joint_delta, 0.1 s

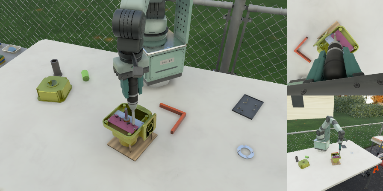R joints -66 35 -13 86 8 61 141, 290 420 310, 0 0 -100, 100 0 0, 36. Camera 514 995 810, -32 -69 -65, -91 42 0

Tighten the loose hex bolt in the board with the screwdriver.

R499514502501503486501464
